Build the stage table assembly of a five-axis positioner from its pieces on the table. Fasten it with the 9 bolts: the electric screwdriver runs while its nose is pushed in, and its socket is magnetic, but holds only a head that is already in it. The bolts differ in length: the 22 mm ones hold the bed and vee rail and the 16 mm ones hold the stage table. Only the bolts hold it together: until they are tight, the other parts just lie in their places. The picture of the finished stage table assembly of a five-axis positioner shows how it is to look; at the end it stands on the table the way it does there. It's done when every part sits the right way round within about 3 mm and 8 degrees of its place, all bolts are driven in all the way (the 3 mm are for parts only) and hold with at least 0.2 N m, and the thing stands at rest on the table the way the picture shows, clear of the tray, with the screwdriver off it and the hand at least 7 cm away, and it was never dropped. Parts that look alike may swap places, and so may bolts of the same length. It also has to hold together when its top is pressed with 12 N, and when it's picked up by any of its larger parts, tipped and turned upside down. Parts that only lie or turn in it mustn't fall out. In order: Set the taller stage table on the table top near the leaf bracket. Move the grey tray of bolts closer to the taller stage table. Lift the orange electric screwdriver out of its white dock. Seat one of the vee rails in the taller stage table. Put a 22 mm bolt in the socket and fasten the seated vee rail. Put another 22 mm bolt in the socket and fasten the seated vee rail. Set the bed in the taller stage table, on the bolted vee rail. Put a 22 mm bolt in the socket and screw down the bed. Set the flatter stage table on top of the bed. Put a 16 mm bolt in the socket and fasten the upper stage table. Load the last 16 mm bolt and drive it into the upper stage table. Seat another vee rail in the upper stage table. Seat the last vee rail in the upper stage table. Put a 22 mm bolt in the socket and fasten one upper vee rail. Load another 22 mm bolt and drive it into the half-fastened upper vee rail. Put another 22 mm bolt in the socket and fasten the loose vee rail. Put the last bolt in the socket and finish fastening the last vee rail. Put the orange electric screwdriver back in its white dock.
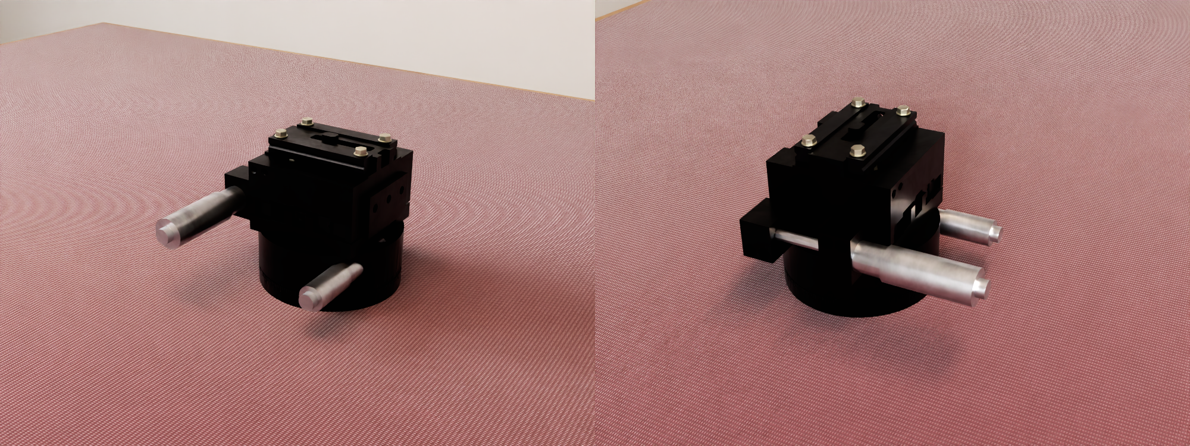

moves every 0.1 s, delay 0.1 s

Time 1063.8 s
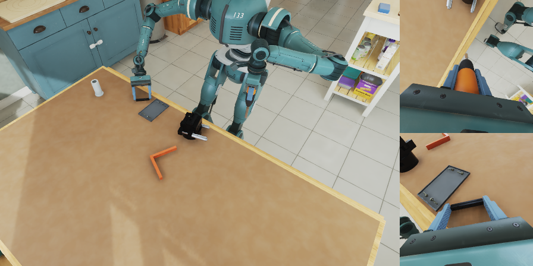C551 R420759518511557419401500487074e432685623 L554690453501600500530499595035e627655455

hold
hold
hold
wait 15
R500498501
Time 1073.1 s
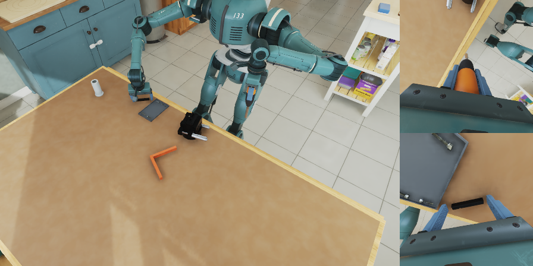C551 R421759518496597525401499486090e424679574 L554691453501600500530499595035e627656455

R500502499
hold
R500500500
R499500501500500500460
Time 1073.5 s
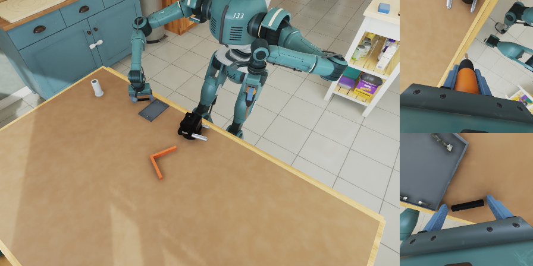C551 R421760518496597525401500486090e425680574 L554691453501600500530499595035e627656455

R500500501500500500460
R500500500500500500460
R500500500500500500460
R500500500500500500490
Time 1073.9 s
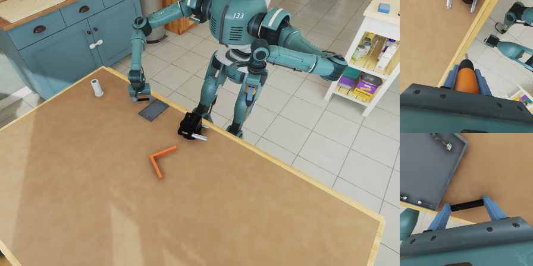C551 R421760518496597525401499486075e425680574 L554691453501600500530499595035e627656455

R500500500500500500490
R500500500500500500490
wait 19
R501497499
R502489498499499499500
R507482493497497496500
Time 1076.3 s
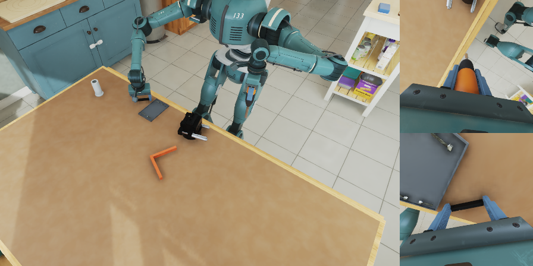C551 R421758518496597524401500485074e424679574 L554691453501600500530499595035e627656455

R520481484492493489500
R532483475488488482500
R536483471486486479500
R538482469484485478500
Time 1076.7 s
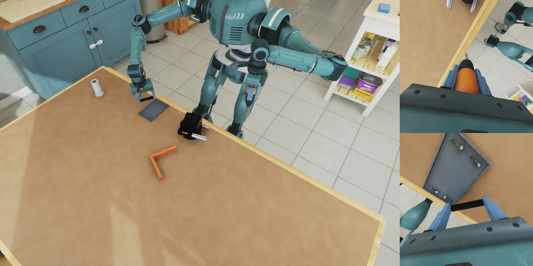C551 R431751510513598512405516472074e424678575 L554691453501600500530499595035e627656455

R538482469483485478500
R538483469483486478500
R538483469482487479500
R537483468480487480500
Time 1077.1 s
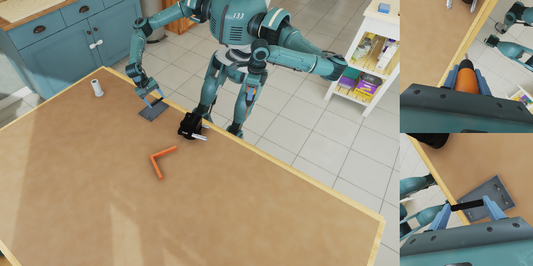C551 R448744496544590495423534446074e425681573 L554691453501600500530499595035e627656455

R537483467478488482500
R538482466477490483500
R537482467476491483500
R537482468475492483500
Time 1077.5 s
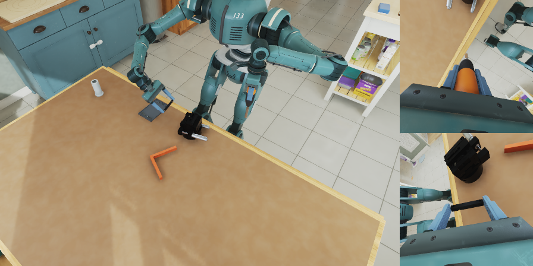C551 R466735480571566476446529421074e431690567 L554690453501600500530499595035e627656455

R537483468474493484500
R536485469475493485500
R533488472478494487500
R527492478482496490500
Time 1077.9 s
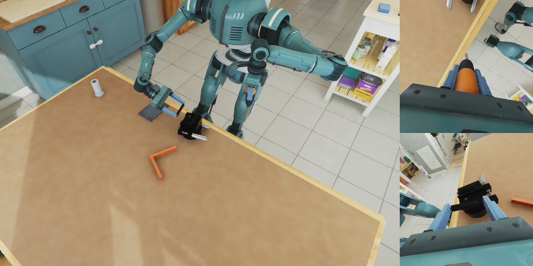C551 R482728467586537465460508409074e440700560 L554691453501600500530499595035e627656455

R518498486487497493500
R510504492493498496500
R504507496497499498500
R502506499
